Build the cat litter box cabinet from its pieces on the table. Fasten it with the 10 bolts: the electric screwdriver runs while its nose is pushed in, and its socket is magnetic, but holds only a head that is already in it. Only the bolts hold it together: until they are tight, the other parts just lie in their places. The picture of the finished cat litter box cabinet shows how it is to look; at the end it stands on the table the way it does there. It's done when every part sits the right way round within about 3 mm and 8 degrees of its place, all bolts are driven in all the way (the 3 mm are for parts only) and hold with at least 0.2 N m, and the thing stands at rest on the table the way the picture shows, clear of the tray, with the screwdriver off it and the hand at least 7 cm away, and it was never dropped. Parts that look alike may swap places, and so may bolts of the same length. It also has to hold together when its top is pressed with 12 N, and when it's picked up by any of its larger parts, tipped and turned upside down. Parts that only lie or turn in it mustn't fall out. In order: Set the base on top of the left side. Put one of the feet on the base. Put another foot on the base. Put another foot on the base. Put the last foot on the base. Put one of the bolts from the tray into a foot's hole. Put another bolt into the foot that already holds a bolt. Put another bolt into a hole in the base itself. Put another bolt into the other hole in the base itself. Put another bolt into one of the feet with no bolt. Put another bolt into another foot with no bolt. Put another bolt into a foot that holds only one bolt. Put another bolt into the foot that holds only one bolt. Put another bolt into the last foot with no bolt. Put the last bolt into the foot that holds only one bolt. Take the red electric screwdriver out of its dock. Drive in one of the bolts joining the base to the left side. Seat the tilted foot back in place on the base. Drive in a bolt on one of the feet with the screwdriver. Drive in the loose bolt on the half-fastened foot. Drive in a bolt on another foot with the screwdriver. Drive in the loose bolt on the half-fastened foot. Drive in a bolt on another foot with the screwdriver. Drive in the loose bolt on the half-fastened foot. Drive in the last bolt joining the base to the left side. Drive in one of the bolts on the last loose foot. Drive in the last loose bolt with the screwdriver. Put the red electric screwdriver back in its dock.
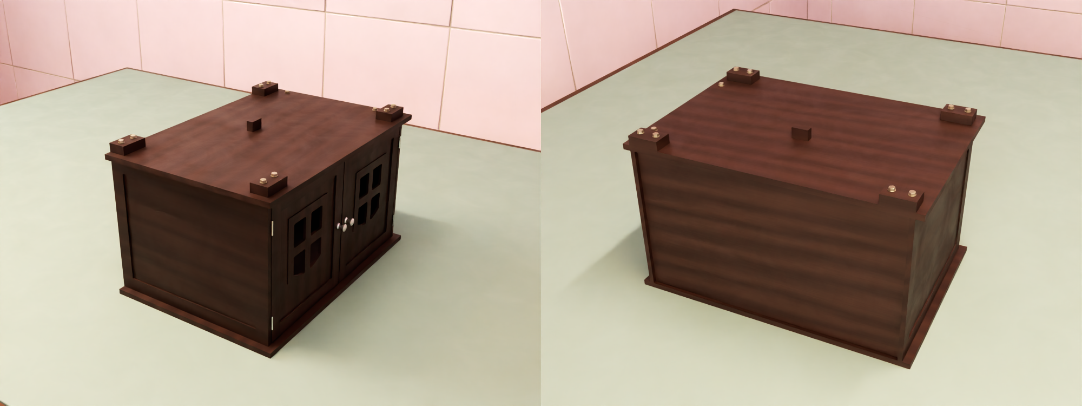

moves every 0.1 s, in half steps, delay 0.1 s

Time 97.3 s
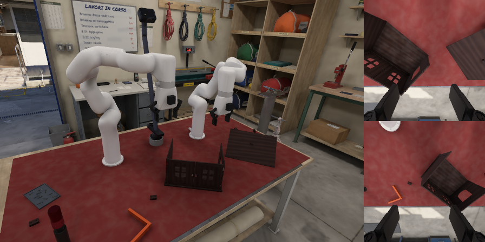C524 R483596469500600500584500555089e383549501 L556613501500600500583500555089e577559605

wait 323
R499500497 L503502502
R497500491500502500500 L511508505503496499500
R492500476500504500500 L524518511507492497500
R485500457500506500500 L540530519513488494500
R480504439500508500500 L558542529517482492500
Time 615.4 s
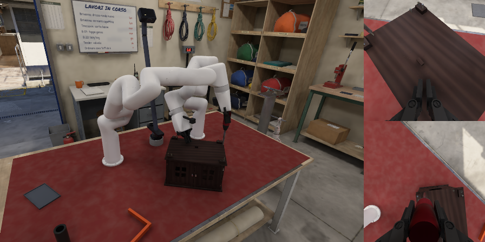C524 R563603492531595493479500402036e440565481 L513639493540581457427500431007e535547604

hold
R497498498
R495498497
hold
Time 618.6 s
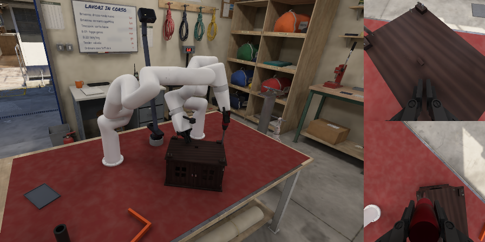C524 R562603493531595493479500402036e439564481 L513639493540581457427500431007e535547604

L500504500
L500510500
L500516500
L500514500
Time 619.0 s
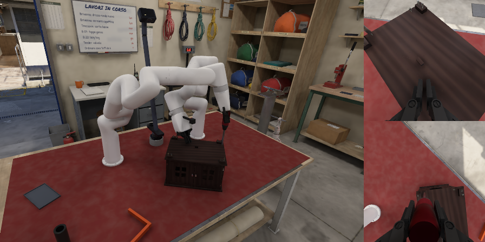C524 R562603493531595493479500402036e439564481 L513640493540581457427500431007e535547603

L502518501
hold
L502516501
L503514502
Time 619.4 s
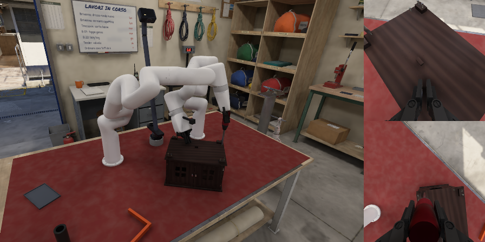C524 R562603493531595493479500402036e439564481 L512640493541581457427500431007e535547603

L503512502
L503510502
hold
hold
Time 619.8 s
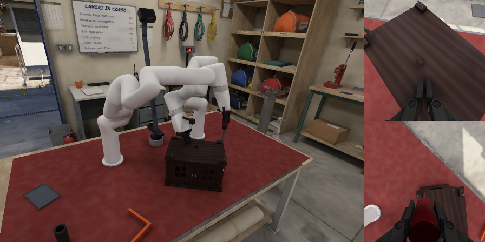C524 R562603493531595493479500402036e439564481 L512640493541581457427500431007e535547603

hold
hold
hold
hold
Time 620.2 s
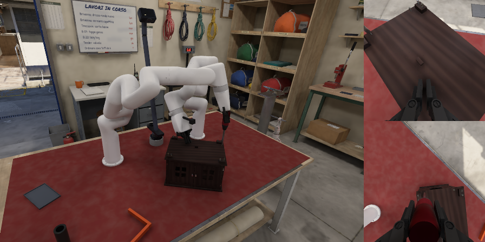C524 R562603493531595493479500402036e439564481 L512640493540581457427500431007e535547603

hold
Le485500504
R500500500
R500508500
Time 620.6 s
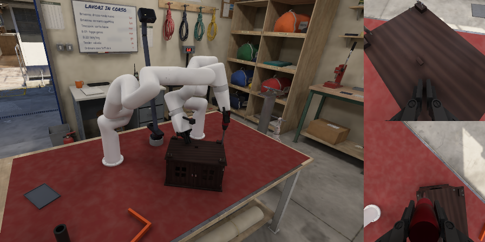C524 R562603493531595493479500402036e439564481 L512640493540581457427500431007e533547604

R499516497
R498522499
R498526499502500501500
hold
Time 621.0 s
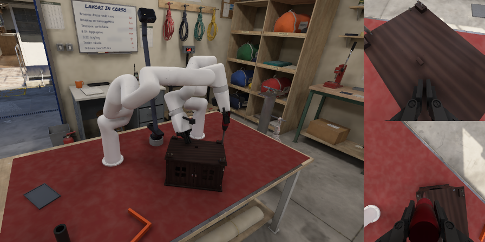C524 R562604493531595493479500402036e439564481 L512640493540581457427500431007e533547604

hold
hold
R498518499
R498516499
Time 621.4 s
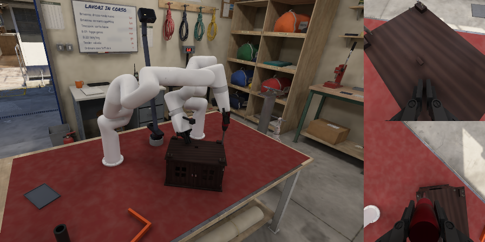C524 R562604493531595493479500402036e438564481 L512640493540581457427500431007e533547604

hold
hold
hold
hold
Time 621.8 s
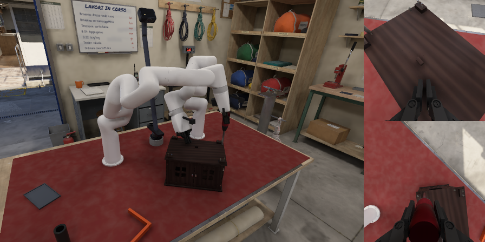C524 R562604493532595493479500402036e438564481 L512640493540581457427500431007e533547604

hold
hold
hold
hold
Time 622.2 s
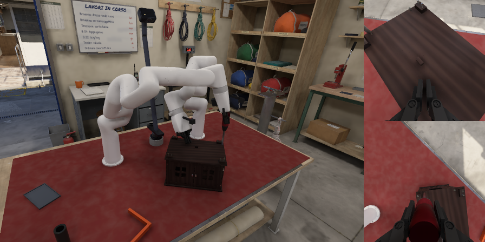C524 R562604493531595493479500402036e438564481 L512640493540581457427500431007e533547604

hold
hold
hold
hold
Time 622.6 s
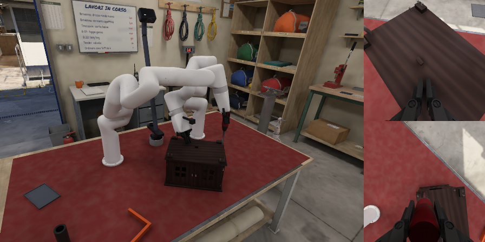C524 R562604493531595493479500402036e438564481 L512640493540581457427500431007e533547604

hold
R500516500
hold
hold
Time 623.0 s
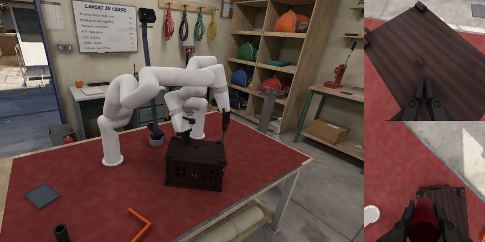C524 R562605493531595493479500402036e439564481 L512640493540581457427500431007e533547604

hold
hold
hold
hold
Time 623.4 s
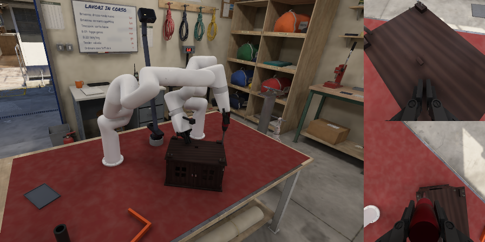C524 R562605493531595493479500402036e439564481 L512640493540581457427500431007e533547604

R498516499
hold
hold
hold
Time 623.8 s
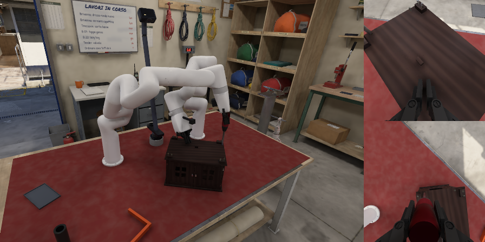C524 R562605493531595493479500402036e438564481 L512640493540581457427500431007e533547604

hold
hold
hold
hold
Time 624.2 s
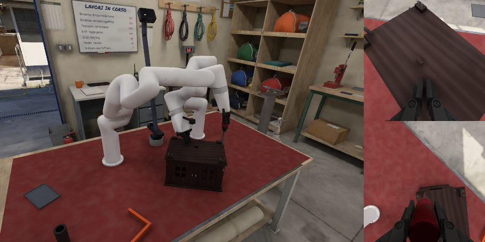C524 R562605493531595493479500402036e438564481 L512640493540581457427500431007e533547604

hold
R500516500
hold
hold
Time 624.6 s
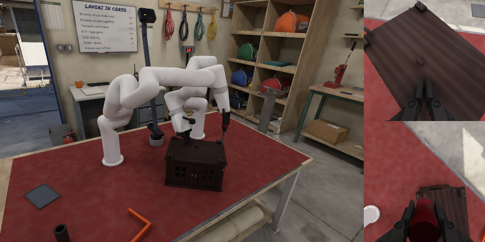C524 R562605493531595493479500402036e439564481 L512640493540581457427500431007e533547604

hold
hold
R498516499
hold
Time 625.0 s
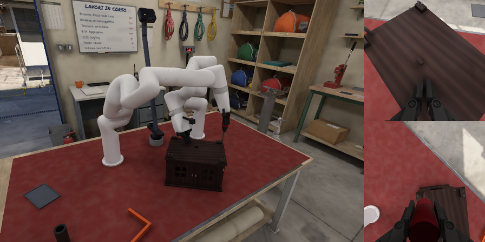C524 R562605493531595493479500402036e439564481 L512640493540581457427500431007e533547604

hold
hold
hold
hold
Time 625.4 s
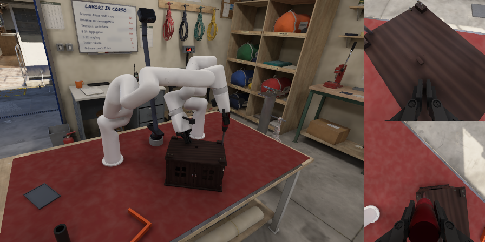C524 R562605493531595493479500402036e438564480 L512640493540581457427500431007e533547604

hold
hold
hold
hold
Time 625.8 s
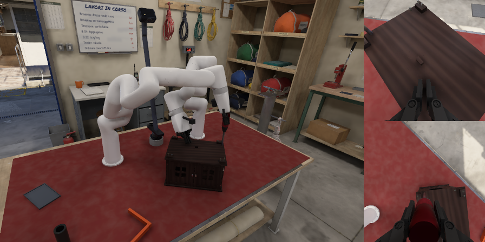C524 R562605493531595493479500402036e438564480 L512640493540581457427500431007e533547604

R498516499
hold
hold
hold
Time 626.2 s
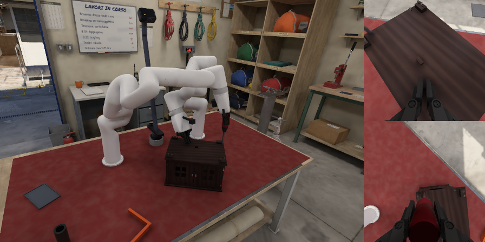C524 R562606493531595493479500402036e438564480 L512640493540581457427500431007e533547604

hold
hold
R500516500
hold
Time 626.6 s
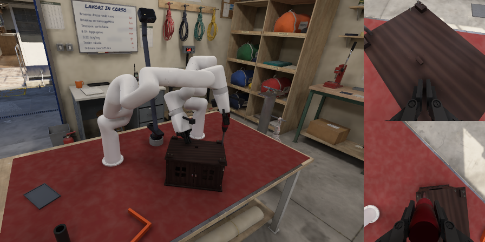C524 R562606493531595493479500402036e438564480 L512640493540581457427500431007e533547604

hold
hold
R498516499
hold
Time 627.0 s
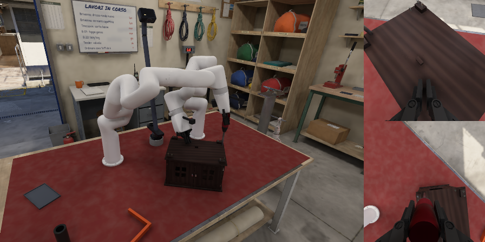C524 R562606493531595493479500402036e439564480 L512640493540581457427500431007e533547604

hold
hold
hold
hold
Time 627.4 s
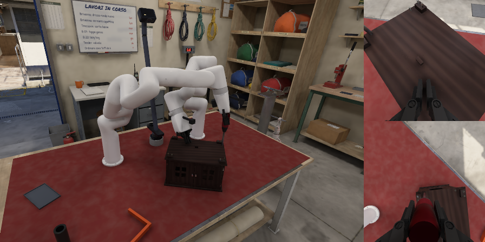C524 R562606493531595493479500402036e438564480 L512640493540581457427500431007e533547604

hold
Re485456613
hold
hold
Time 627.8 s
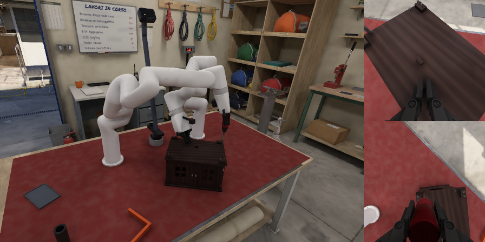C524 R562606493530595493479500402036e439562485 L512640493540581457427500431007e533547604

R496512488
hold
hold
hold
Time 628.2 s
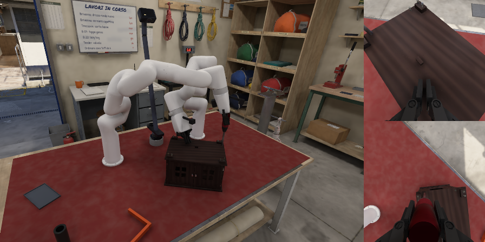C524 R562606493531595494479500402036e436558495 L512640493540581457427500431007e533547604

hold
hold
hold
hold
